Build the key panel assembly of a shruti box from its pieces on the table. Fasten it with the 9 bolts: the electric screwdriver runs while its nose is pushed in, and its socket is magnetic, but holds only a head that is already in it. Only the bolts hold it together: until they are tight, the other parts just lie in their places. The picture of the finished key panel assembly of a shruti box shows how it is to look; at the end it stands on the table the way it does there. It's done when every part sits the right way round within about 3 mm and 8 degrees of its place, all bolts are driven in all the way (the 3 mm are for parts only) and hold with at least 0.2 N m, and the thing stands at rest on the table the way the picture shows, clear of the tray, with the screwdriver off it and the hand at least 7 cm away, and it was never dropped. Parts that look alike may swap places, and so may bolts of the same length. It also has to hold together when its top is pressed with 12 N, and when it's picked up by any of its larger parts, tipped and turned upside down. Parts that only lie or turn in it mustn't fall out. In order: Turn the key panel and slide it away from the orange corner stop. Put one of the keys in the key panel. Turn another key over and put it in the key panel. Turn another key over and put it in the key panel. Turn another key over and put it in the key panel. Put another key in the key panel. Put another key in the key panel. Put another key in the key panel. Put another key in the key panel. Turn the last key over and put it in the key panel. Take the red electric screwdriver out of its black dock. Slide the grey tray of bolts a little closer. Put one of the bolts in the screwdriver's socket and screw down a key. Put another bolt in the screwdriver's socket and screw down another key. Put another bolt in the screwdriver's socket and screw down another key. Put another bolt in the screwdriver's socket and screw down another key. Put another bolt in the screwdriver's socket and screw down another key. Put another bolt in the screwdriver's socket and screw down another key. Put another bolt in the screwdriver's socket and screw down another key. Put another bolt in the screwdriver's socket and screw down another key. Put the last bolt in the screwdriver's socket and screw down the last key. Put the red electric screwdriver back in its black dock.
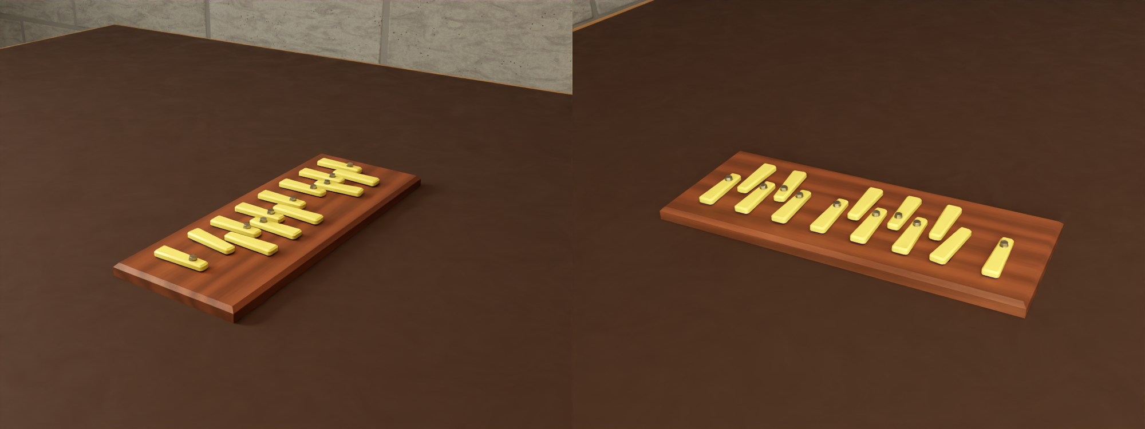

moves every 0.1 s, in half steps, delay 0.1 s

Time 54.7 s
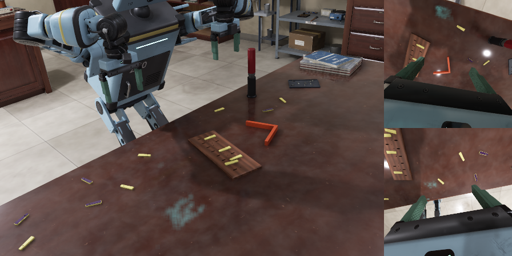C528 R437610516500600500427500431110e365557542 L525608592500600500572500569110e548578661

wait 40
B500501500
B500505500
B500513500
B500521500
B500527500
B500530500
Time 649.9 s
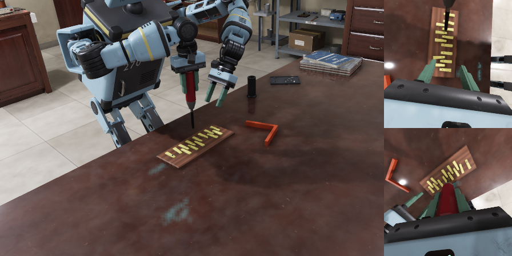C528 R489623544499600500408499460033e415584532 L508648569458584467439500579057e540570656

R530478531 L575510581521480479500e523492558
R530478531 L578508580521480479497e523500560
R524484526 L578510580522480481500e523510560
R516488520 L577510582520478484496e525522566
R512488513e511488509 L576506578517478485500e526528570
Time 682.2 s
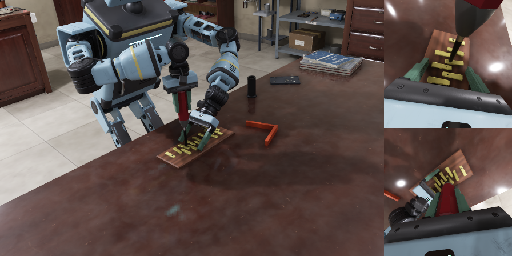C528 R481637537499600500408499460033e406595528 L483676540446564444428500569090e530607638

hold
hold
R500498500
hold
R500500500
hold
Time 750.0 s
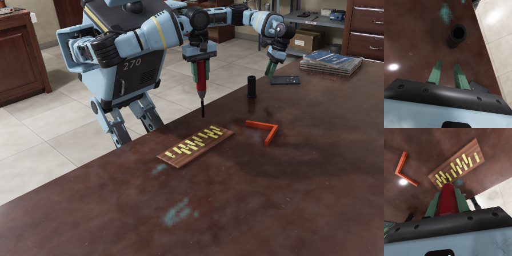C528 R499617554499600500408499460033e426579539 L578657656467594495488501599025e550596718

L538516597503516487495
L539518601503514487500
L543518602501514483495
L547518599500514479500
L544518589499512475496
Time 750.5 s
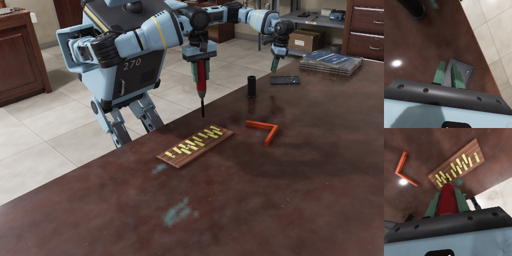C528 R499617554499600500408499460033e426579539 L589662683480598500502500600015e544597733

L541522580499510475500
L532524564498508478500
L521528544500506484500
L511526524499504490500
L506520507
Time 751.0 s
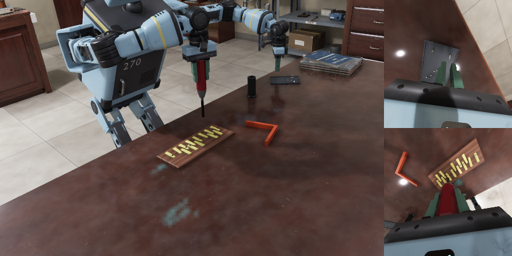C528 R499617554499600500408499460033e426579539 L598669700499600500510500599011e538596744

L502512501500500500503
hold
L500502500500500500495
hold
hold
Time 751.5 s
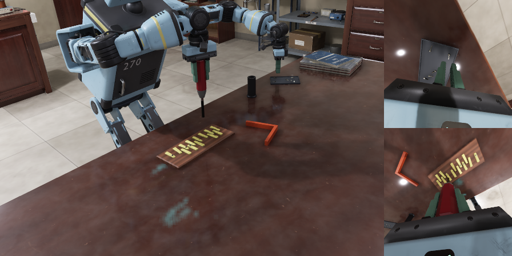C528 R499617554499600500408499460033e426579539 L598671701499600500511501599009e538596744

hold
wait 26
L498504501
L498508501
L496516501500502500500
L496522499500504500500
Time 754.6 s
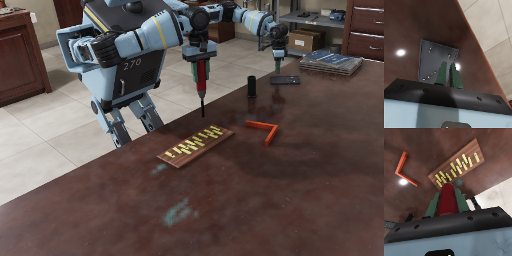C528 R499617554499600500408499460033e426579539 L598672701500600499511501599009e538597744

L496524499
L498522499500502500500
L498518499
L499514498
L500510500
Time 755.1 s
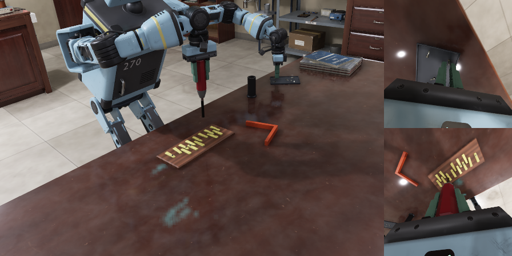C528 R499617554499600500408499460033e426579539 L597678701499600500513500599009e538598743

L500506500
hold
hold
L501500502500500500491
hold
hold
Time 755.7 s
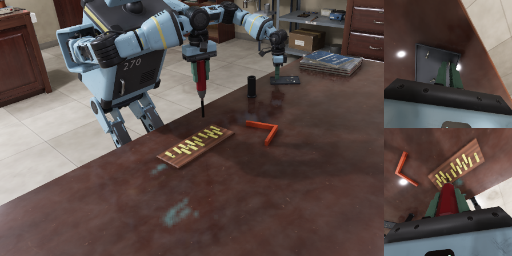C528 R499617554499600500408499460033e426579539 L598680701499600500513500599003e539598742

hold
hold
hold
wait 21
L500500500500500500508
L498496501
